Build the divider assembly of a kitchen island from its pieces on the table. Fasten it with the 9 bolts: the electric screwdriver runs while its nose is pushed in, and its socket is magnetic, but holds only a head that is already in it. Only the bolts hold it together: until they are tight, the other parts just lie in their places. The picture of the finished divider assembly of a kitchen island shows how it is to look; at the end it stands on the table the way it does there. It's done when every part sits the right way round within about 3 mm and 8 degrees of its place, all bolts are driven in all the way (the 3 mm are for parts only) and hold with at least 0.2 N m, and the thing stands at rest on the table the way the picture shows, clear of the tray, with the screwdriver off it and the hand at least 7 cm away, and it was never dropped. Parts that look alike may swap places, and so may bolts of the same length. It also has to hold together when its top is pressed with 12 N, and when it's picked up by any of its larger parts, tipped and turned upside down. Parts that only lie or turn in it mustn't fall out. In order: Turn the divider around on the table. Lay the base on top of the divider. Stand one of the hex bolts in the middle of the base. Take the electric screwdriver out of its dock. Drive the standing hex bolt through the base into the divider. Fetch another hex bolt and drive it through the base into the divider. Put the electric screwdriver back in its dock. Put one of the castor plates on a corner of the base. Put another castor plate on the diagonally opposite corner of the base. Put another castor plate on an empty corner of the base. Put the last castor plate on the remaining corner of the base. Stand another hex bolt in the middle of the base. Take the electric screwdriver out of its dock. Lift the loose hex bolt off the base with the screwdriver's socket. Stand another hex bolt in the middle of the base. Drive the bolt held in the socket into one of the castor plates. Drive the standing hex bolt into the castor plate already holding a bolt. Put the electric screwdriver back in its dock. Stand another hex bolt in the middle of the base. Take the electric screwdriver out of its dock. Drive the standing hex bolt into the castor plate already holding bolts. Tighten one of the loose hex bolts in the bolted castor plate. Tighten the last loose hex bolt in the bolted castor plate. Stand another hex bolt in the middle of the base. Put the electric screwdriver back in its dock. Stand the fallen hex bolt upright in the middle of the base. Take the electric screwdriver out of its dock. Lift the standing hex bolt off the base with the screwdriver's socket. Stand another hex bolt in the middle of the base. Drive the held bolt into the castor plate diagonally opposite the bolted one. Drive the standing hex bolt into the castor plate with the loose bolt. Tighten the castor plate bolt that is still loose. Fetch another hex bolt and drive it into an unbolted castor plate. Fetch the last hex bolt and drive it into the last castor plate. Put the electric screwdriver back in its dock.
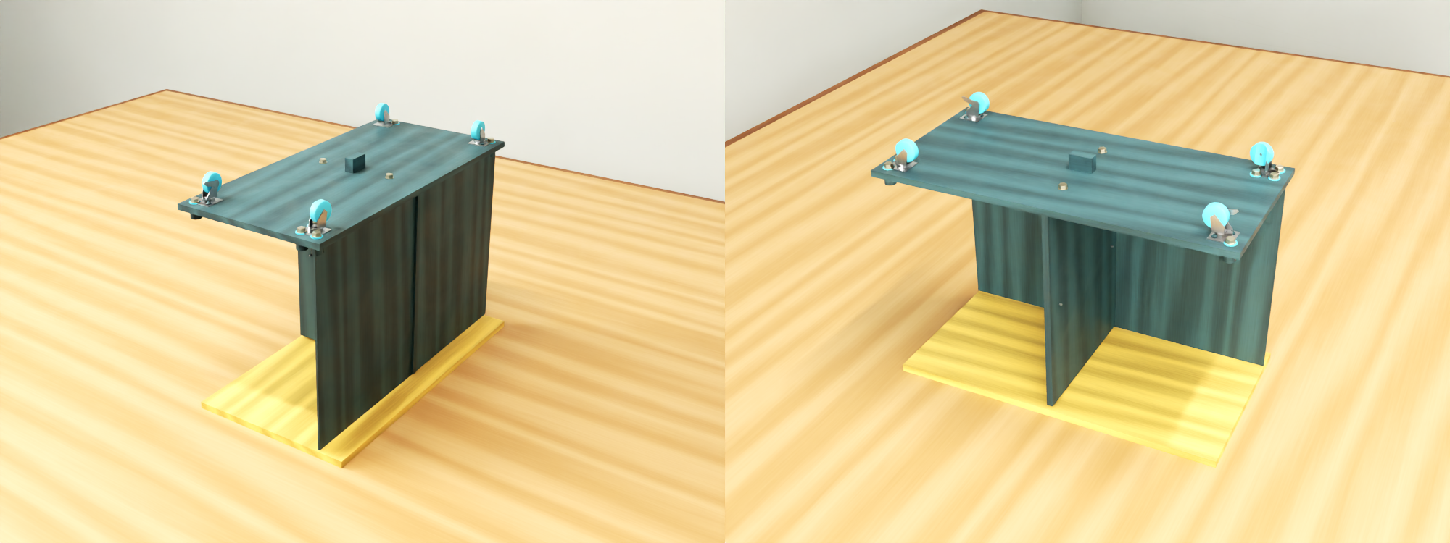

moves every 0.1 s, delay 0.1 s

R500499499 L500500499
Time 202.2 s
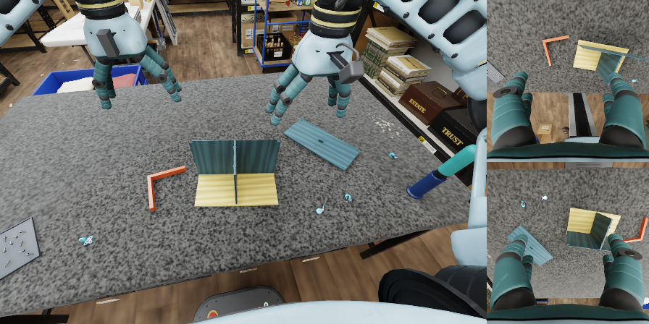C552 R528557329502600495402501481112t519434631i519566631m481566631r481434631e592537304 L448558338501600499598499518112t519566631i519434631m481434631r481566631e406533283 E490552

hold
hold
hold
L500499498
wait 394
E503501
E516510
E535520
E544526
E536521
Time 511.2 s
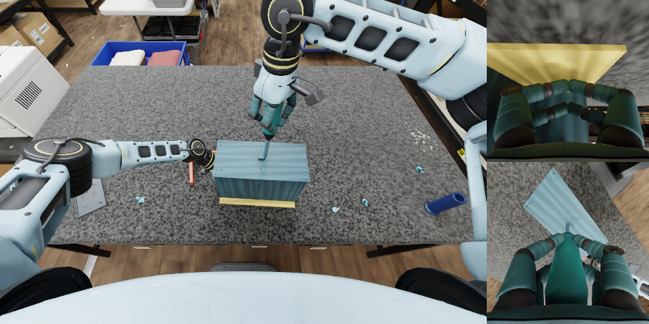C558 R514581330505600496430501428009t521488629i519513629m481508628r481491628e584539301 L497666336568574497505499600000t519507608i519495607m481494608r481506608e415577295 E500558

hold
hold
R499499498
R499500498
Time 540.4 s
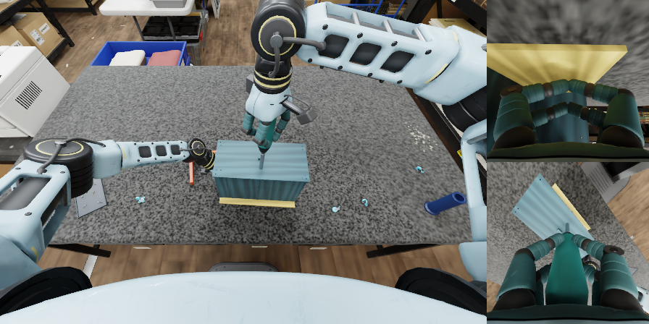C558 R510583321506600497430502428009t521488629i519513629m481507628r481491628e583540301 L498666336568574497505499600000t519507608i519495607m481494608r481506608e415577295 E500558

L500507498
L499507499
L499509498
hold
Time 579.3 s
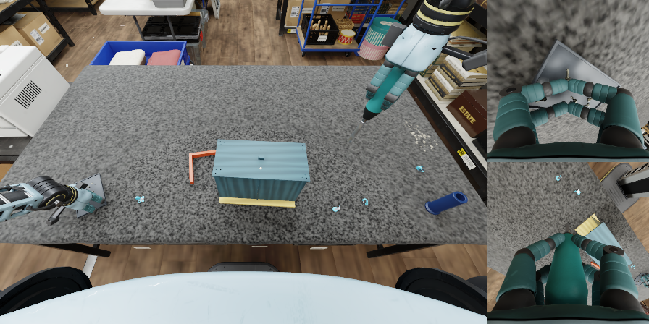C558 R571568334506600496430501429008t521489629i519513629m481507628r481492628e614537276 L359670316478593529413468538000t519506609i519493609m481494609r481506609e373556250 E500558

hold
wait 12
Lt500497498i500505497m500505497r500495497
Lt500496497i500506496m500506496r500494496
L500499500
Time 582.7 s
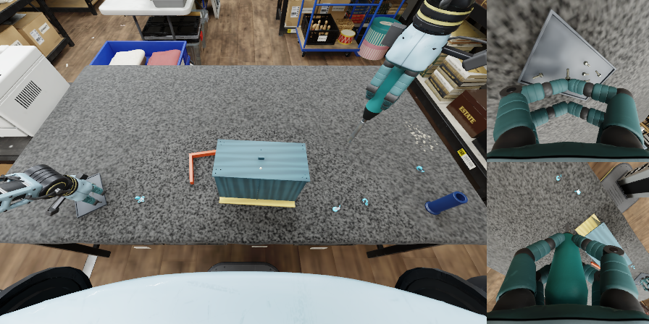C558 R571568334506600496430501429008t521489629i519513629m481507628r481492628e614537276 L362663321478593529413468538000t519506609i519494609m481494609r481505609e373555250 E500558

hold
hold
Li500506496
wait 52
L504496499
L511490500
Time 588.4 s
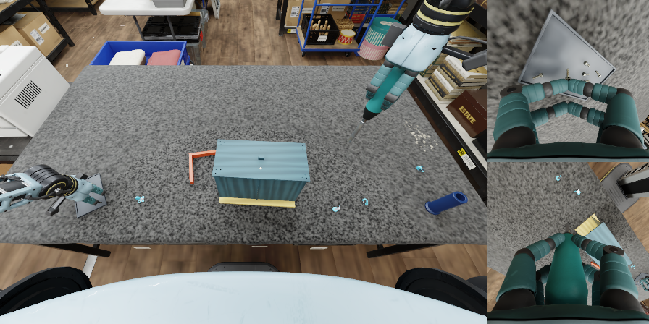C558 R571568334506600496430501429008t521489629i519513629m481507628r481492628e614537276 L362663321478593529413468538000t519506609i519494609m481494609r481505609e373555250 E500558

L521481501
L530472501
L538463501
L544455501
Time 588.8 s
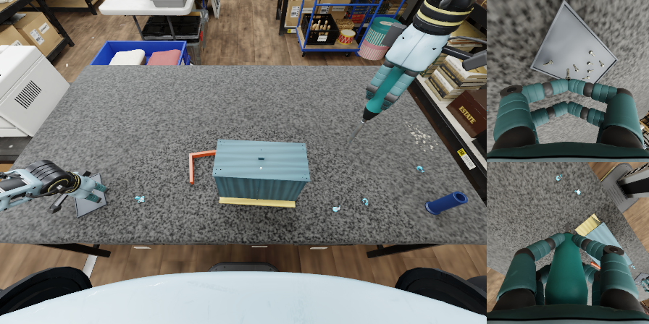C558 R571568334506600496430501429008t521489629i519513629m481507628r481492628e614537276 L369657321478593529413467538000t519506609i519494609m481494609r481505609e372554247 E500558

L549450501
L552449501
L554451502
L555456502
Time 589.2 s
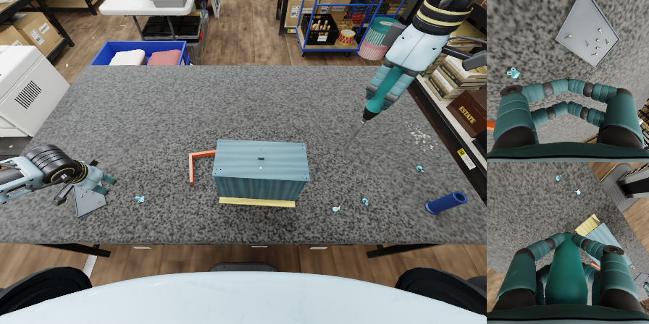C558 R571568334506600496430501429008t521489629i519513629m481507628r481492628e614537276 L384642322478593529414467538000t519506609i519494609m481494609r481505609e372552243 E500558

L557460502500501499500
L558465502501504498500
L560469502501509497500
L561474502502514495500
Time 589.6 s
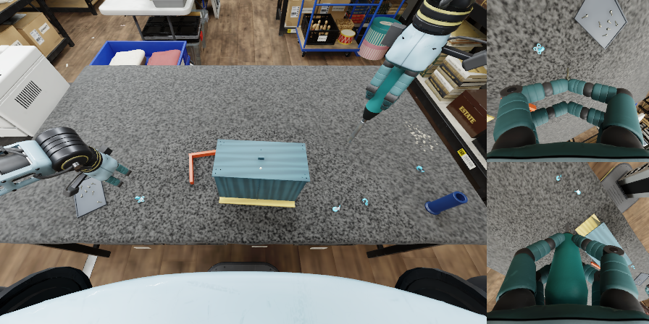C558 R571568334506600496430501429008t521489629i519513629m481507628r481492628e614537276 L402629323479593531414468539000t519506609i519494609m481494609r481505609e372551246 E500558

L564478502502518493500
L565483503503521491500
L567487503503522491500
L569491503502523490500e509498533
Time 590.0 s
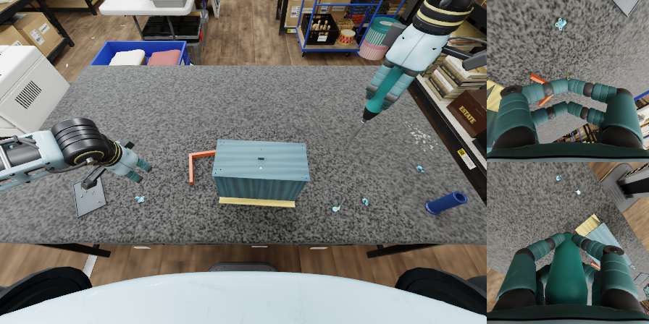C558 R571568334506600496430501429008t521489629i519513629m481507628r481492628e614537276 L422622325492593536421472554000t519506609i519494609m481494609r481505609e373551252 E500558

L571493503502523490500
L572493503501523490500
L572494503501522490500e519498543
L572495503500522490500
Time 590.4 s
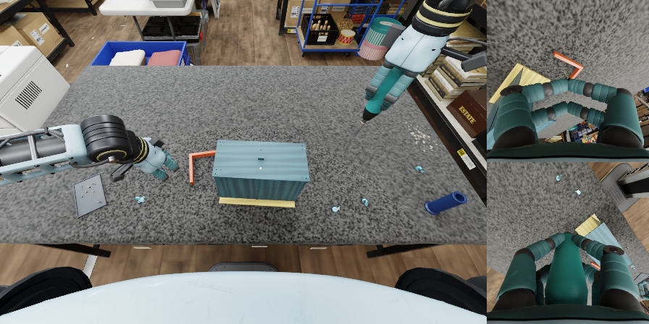C558 R571568334506600496430501429008t521489629i519513629m481507628r481492628e614537276 L445621326510592537434478572000t519506609i519494609m481494609r481505609e376551263 E500558

L572495504500522490500
L572494503499523490500e529501543
Re499504501 L571493503499523490500
L571493504498523490500e535501541
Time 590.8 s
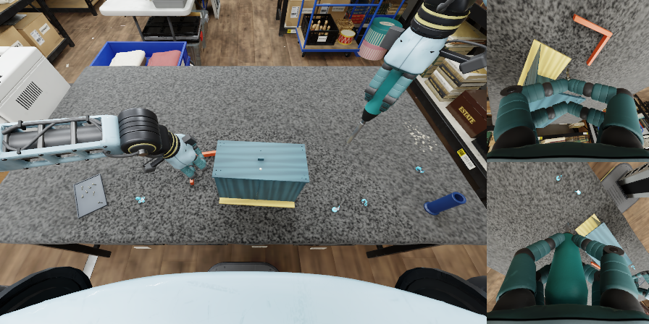C558 R571569334506600496430501429008t521489629i519513629m481507628r481492628e614538276 L469620328527591532451484586000t519506609i519494609m481494609r481505609e384552277 E500558

L571493504498522490500
L571493504497522490500
L571494502497522490500
L571494502496522490500
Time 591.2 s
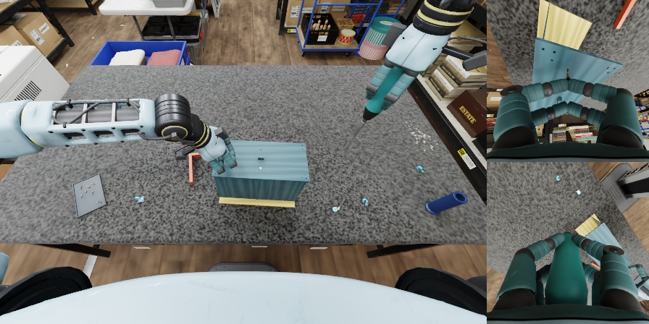C558 R571568334506600496430501429008t521489629i519513629m481507628r481492628e614537276 L492617328542588520473491596000t519506609i519494609m481494609r481505609e395552290 E500558

L568495502496521491500e549509528
L563495502496520491500
L554496502497517493500
L542496502498513494500
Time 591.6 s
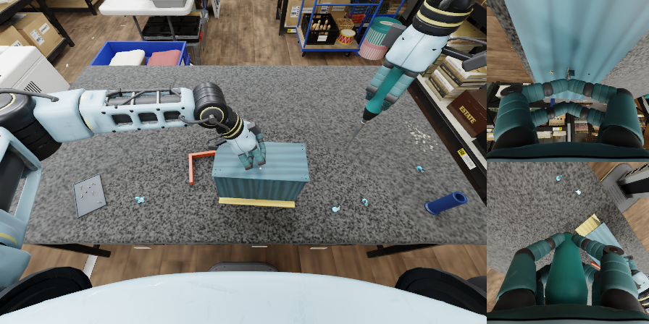C558 R570568334506600496430501429008t521489629i519513629m481507628r481492628e614538276 L514616329553585505495498600000t519506609i519494609m481494609r481505609e410555299 E500558

L529496501499508496500
hold
L506498499500502498500
L501499499
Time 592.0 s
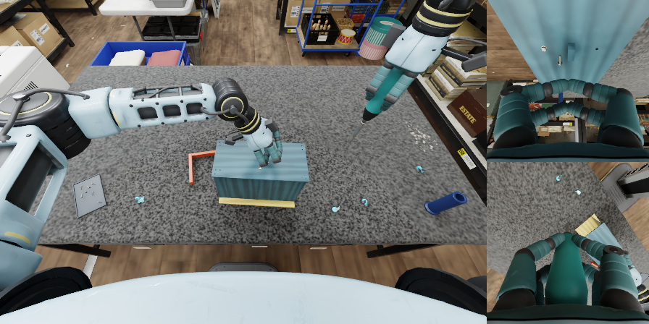C558 R570568334505600496430501429008t521489629i519513629m481507628r481492628e614538276 L523615329556583498504499600000t519506609i519494609m481494609r481505609e420557303 E500558

hold
hold
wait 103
L500501498500500502500
L503505496501501509500t500498499i500503498m500503498r500497498
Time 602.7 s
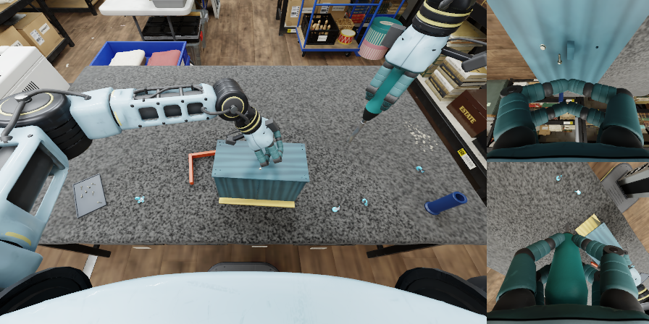C558 R570568334505600496430501429008t521489629i519513629m481507628r481492628e614538276 L524615329557582498505499600000t519506609i519494609m481494609r481505609e420558303 E500558

L506510493501503518500t500503500i500497500m500498500r500503500
L508514491502504526500t500505500i500495500m500495500r500506500
L508515490503504529500t500506500i500494500m500494500r500506500
L506514491503503527500m500496500
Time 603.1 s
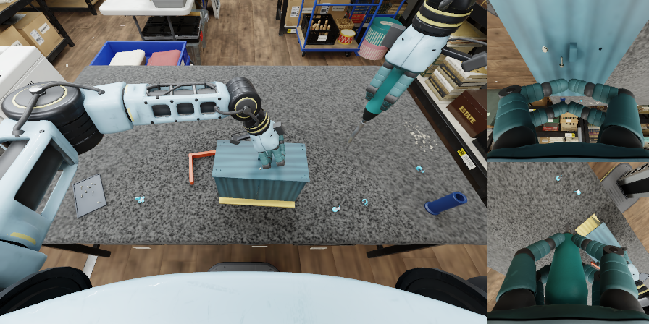C558 R571568334506600496430501429008t521489629i519513629m481507628r481492628e614538276 L525618328544590497507500600000t519508609i519492609m481492609r481508609e428555305 E500558

L504511493503503522500
L501506495502502514500
hold
L499501498501500503500
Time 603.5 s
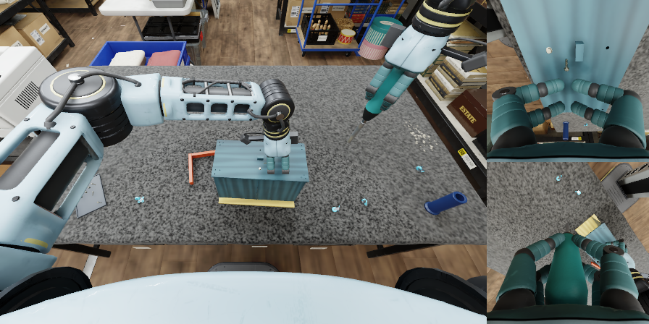C558 R570568334505600496430501429008t521489629i519513629m481507628r481492628e613538276 L525622326519598498511500599008t519512609i519488609m481488609r481512609e442551306 E500558

hold
hold
hold
hold
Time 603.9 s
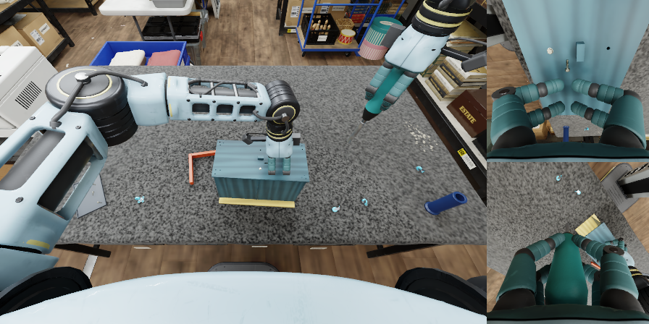C558 R570568334505600496430501429008t521489629i519513629m481507628r481492628e614538276 L525623326516599499511499599008t519512609i519488609m481488609r481512609e444551306 E500558

hold
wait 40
L496501499
L494504499
L493507499
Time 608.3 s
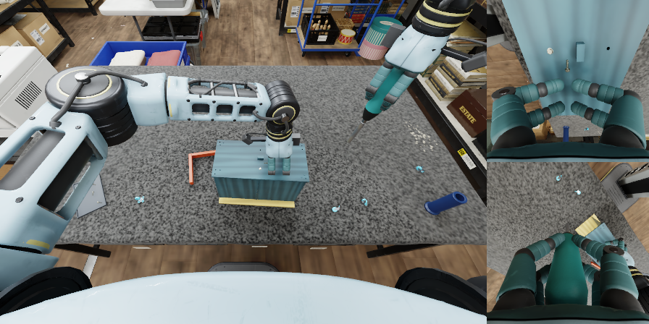C558 R570568334505600496430501429008t521489629i519513629m481507628r481492628e614538276 L525623326516599499511499599008t519512609i519488609m481488609r481512609e443551306 E500558

L495508499
L497508499500499500500
L498506499
hold
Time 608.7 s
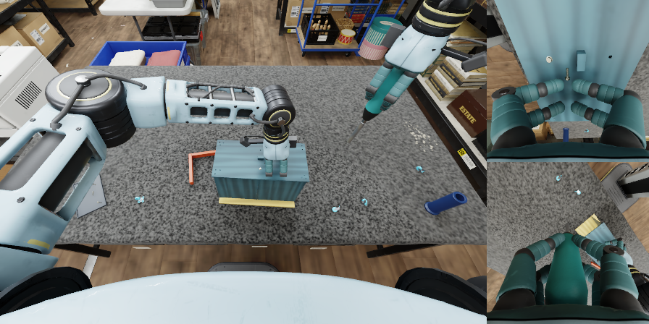C558 R570568334505600496430501429008t521489629i519513629m481507628r481492628e614538276 L524626326516599499511499599008t519512609i519488609m481488609r481512609e442552306 E500558

hold
hold
hold
Li500500501
Lt500500501
hold
L499501499
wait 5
Li500500501
hold
hold
hold
hold
Lt500501501
hold
hold
hold
hold
L500497498500500499500i500499501
L502490498
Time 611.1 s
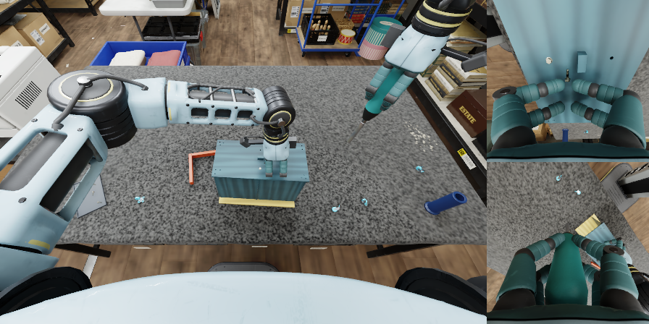C558 R570568334505600496430501429008t521489629i519513629m481507628r481492628e614538276 L524626326516599499510499599007t519512609i519488609m481488609r481512609e443552306 E500558

L503488498
hold
Lt500500499
Li500500499
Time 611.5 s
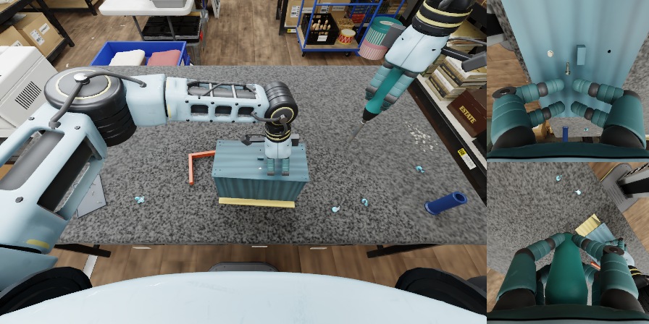C558 R570568334505600496430501429008t521489629i519513629m481507628r481492628e614538276 L525623325517599499510499599009t519513610i519488610m481488609r481512609e443551306 E500558

hold
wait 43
L498500499497500500500
L497502499491501500500
L496504499486502501500
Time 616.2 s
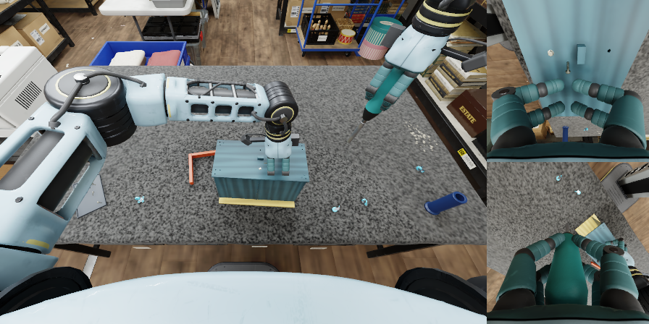C558 R570568334505600496430501429008t521489629i519513629m481507628r481492628e614538276 L525623325517599499510500599009t519513609i519488609m481488609r481512609e443551306 E500558

L495506500483503502500
L496505500486503501500
L497503499491502501500
hold
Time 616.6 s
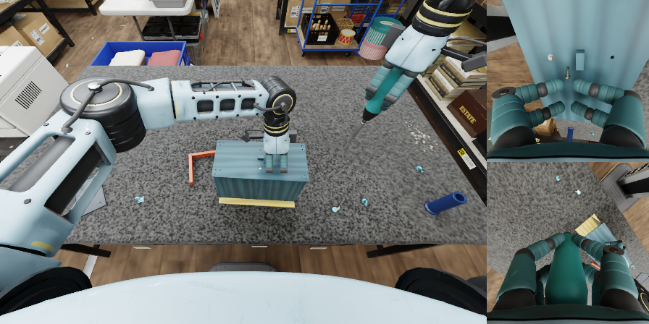C558 R570568334505600496430501429008t521489629i519513629m481507628r481492628e614538276 L524625325515597482513516598009t519513609i519488609m481488609r481512609e446555306 E500558

hold
hold
hold
hold
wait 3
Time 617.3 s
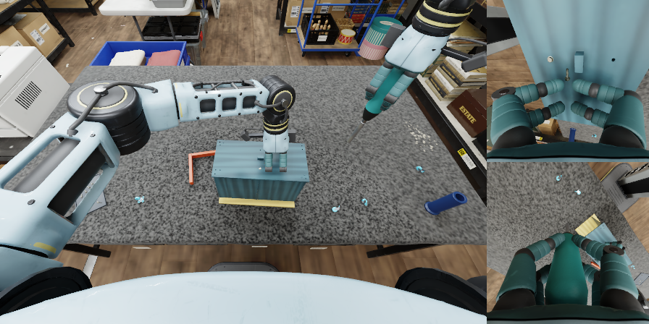C558 R570568334505600496430501429008t521489629i519513629m481507628r481492628e614538276 L523625325514597479513519597009t519513609i519488609m481488609r481512609e447556306 E500558

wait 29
L499499498
hold
hold
hold
hold
hold
hold
hold
hold
hold
hold
hold
hold
hold
hold
hold
L499498499
hold
hold
hold
hold
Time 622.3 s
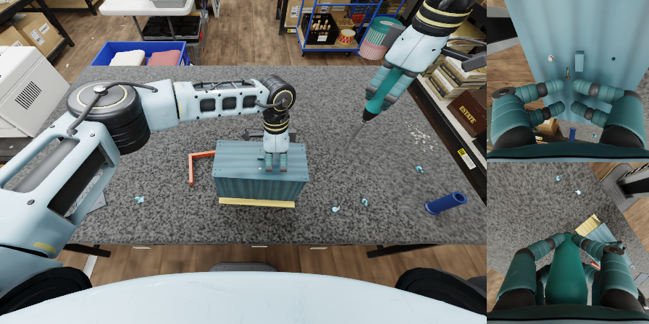C558 R570568334505600496430501429008t521489629i519513629m481507628r481492628e614538276 L523625325514597479513519597009t519513609i519488609m481488609r481512609e447556306 E500558

hold
hold
hold
hold
hold
hold
hold
L498500498
hold
hold
hold
hold
L499499498
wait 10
L499500499
hold
hold
L499499499
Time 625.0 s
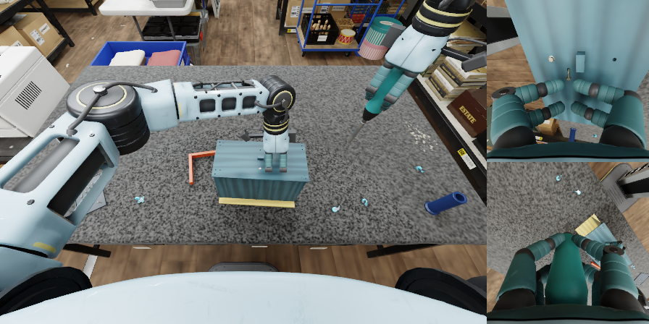C558 R570568334505600496430501429008t521489629i519513629m481507628r481492628e614538276 L523625324514597479513519597009t519513609i519488609m481488609r481512609e447556306 E500558

L499499499
hold
hold
hold
hold
hold
hold
hold
hold
hold
hold
hold
hold
hold
hold
hold
hold
hold
hold
hold
hold
hold
hold
L498499499
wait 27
Lt500497500i500503500m500504500r500496500
Lt500495500i500505500m500505500r500495500
Lm500505500r500495500
Lt500495500i500505500m500505500r500495500
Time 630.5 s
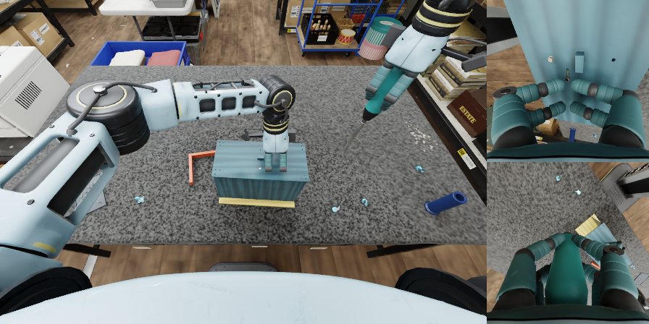C558 R570568334505600496430501429008t521489629i519513629m481507628r481492628e614538276 L523625325514597479513519597004t519510609i519490609m481491609r481510609e447556306 E500558

Lt500496500i500505500r500496500
Lt500499499i500502499m500503498r500497498
Lt500498499i500503499m500503498r500497498
Li500503498m500504498r500496498
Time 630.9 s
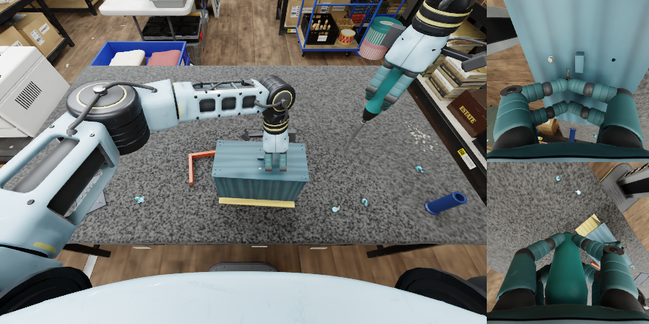C558 R570568334505600496430501429008t521489629i519513629m481507628r481492628e614538276 L523625325514597479513519597000t519507609i519493609m481494610r481506610e447556306 E500558

Lm500504498
hold
hold
hold
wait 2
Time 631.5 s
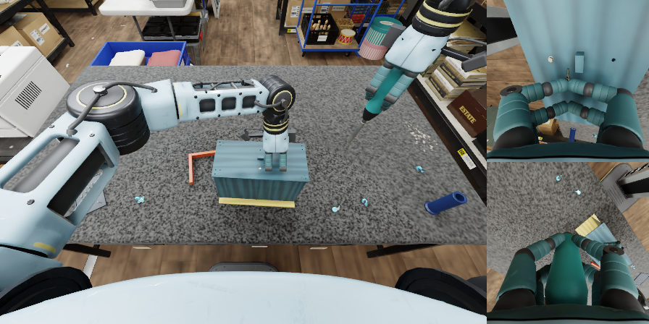C558 R570568334505600496430501429008t521489629i519513629m481507628r481492628e614538276 L523625325514597479513519597000t519506609i519494609m481494610r481506610e447556306 E500558

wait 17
Lr500497497
Lt500497497i500505496m500506495r500494495
Lt500496497i500506496m500507495r500493495
L498498498
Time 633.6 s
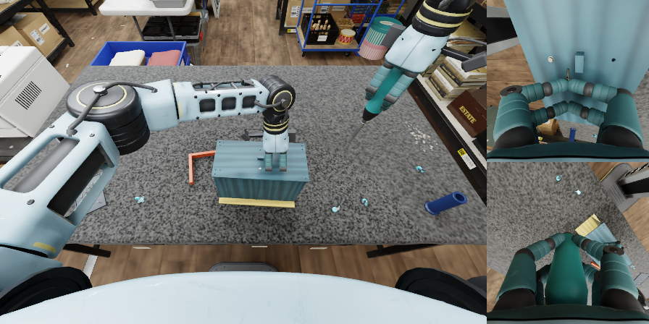C558 R570568334505600496430501429008t521489629i519513629m481507628r481492628e614538276 L523625325514597479513519597000t519506609i519494609m481494610r481506610e447556306 E500558

hold
L498495498
L499493499
L501489499
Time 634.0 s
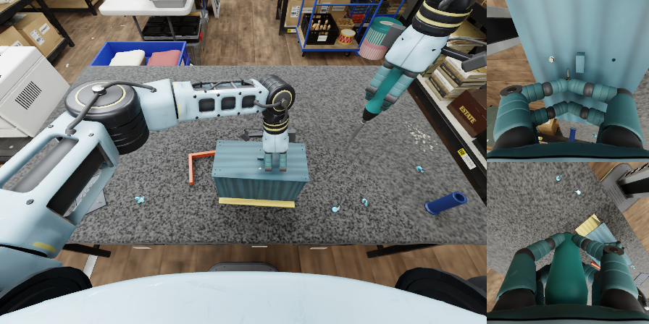C558 R570568334505600496430501429008t521489629i519513629m481507628r481492628e614538276 L523625324514597479513519597000t519506609i519494609m481494609r481506609e446555306 E500558

L505487498
L510486498
L516486497
L514490497
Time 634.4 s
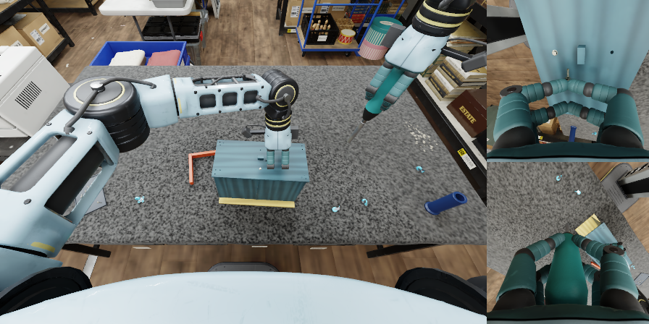C558 R570568334505600496430501429008t521489629i519513629m481507628r481492628e614538276 L525621324514597479513519597000t519506609i519494609m481494609r481506609e447554306 E500558

L509494497
L504497498
hold
hold
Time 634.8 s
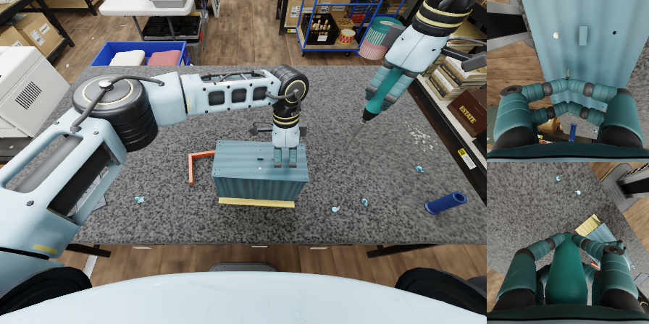C558 R570568334505600496430501429008t521489629i519513629m481507628r481492628e613538276 L528619324514597479513519597000t519506609i519494609m481494609r481506609e451553305 E500558

hold
hold
hold
hold
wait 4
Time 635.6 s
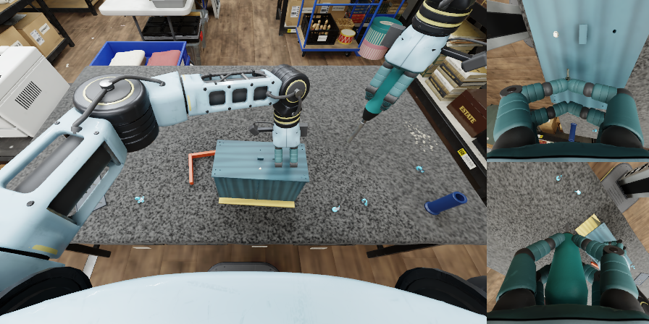C558 R570568334505600496430501429008t521489629i519513629m481507628r481492628e614538276 L529619324514597479513519597000t519506609i519494609m481494609r481506609e451553305 E500558

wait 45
L498499499500500499500
L496498500501499495500
L493497502503497490500
L488494505506495483500
L484492507508494477500
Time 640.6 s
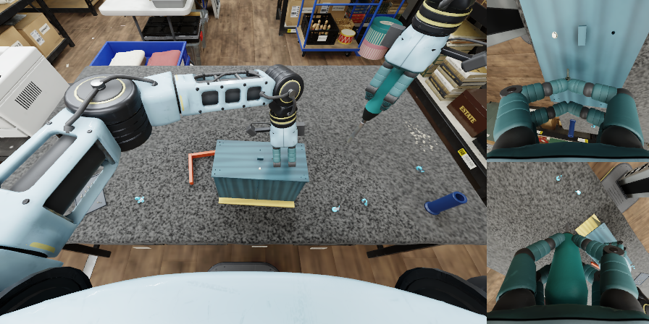C558 R570568334505600496430501429008t521489629i519513629m481507628r481492628e613538276 L528618325520596481513517598000t519506609i519494609m481494609r481506609e448553306 E500558

L482491507509493474500
L482491507508493474500
L485493505507494478500
L489495504506495483500
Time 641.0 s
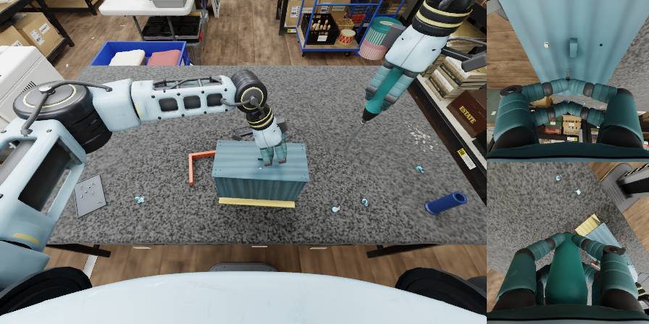C558 R570568334505600496430501429008t521489629i519513629m481507628r481492628e614538276 L525616328546588492508504600000t519506609i519494609m481494609r481506609e429556305 E500558

L493497502
hold
hold
L499499499500500499500
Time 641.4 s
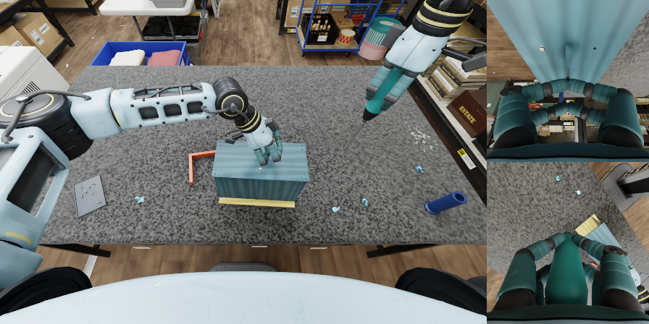C558 R571568334505600496430501429008t521489629i519513629m481507628r481492628e614538276 L523614330556583498505499600000t519506609i519494609m481494609r481506609e420558303 E500558

hold
L498499498
hold
hold
hold
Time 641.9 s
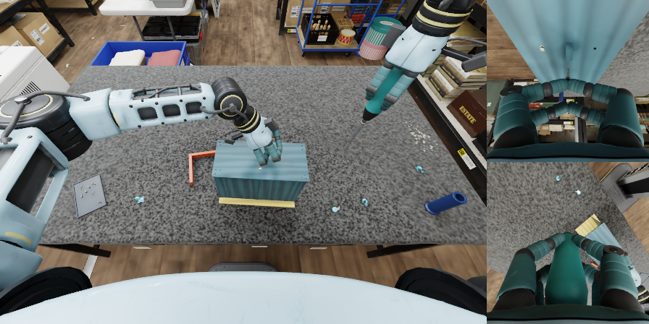C558 R570568334505600496430501429008t521489629i519513629m481507628r481492628e614538276 L523614329557582498505499600000t519506609i519494609m481494609r481506609e420558303 E500558

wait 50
L500500499500500497500
L502503499500500488500
L503506499499500479500
L501507499499500477500
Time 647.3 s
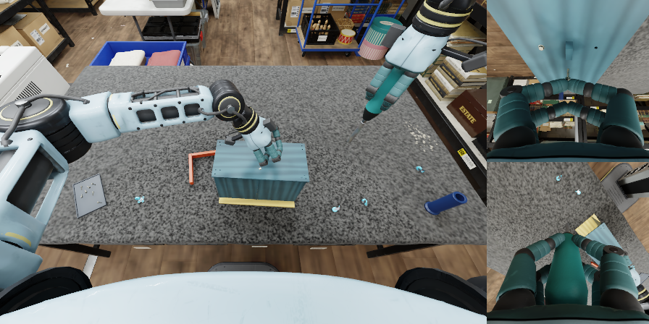C558 R570568334505600496430501429008t521489629i519513629m481507628r481492628e614538276 L524615329562579497505499600000t519506609i519494609m481494609r481506609e419560302 E500558

L497507500499499480500
L494505500500499487500
L493502500
L493500499501500502500
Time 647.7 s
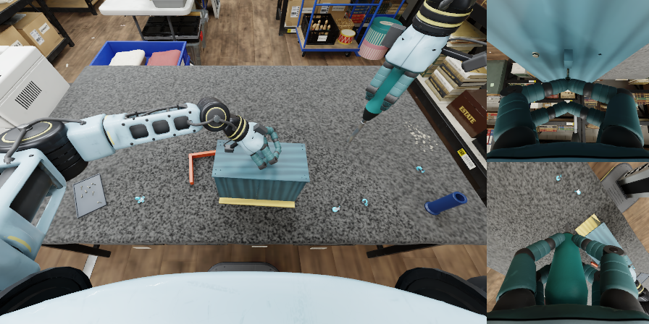C558 R571568334505600496430501429008t521489629i519513629m481507628r481492628e614538276 L524616330576565497505499600000t519506609i519494609m481494609r481506609e413569298 E500558

L494498499501500508500
L495498499501500511500
L495499499500500510500
L496499498500500507500
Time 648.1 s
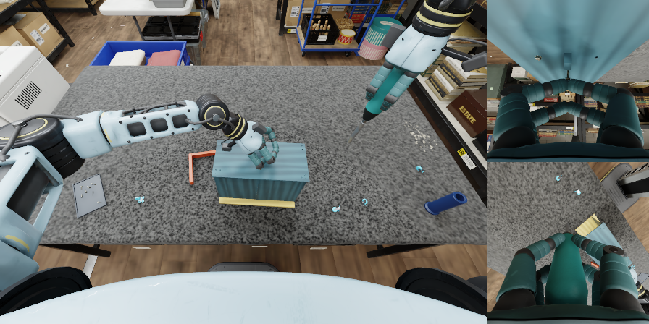C558 R571568334505600496430501429008t521489629i519513629m481507628r481492628e614538276 L522616330571570497505499600000t519506609i519494609m481494609r481506609e412567298 E500558

L496500498
hold
L497500499
L499499499
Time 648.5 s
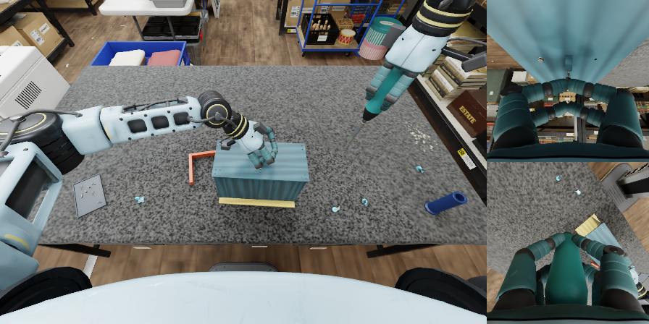C558 R570568334505600496430501429008t521489629i519513629m481507628r481492628e614538276 L521617330568573497505499600000t519506609i519494609m481494609r481506609e413565299 E500558

L500499499
hold
L500500499
hold
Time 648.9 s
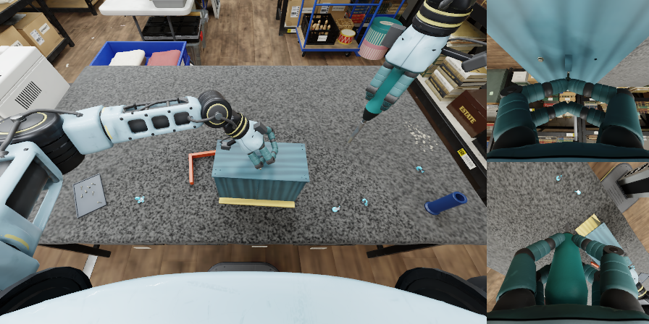C558 R570568334505600496430501429008t521489629i519513629m481507628r481492628e614538276 L522617330568573497505499600000t519506609i519494609m481494609r481506609e413565299 E500558

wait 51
L498500498
L498501498
L498502498
L498502499
L498502499
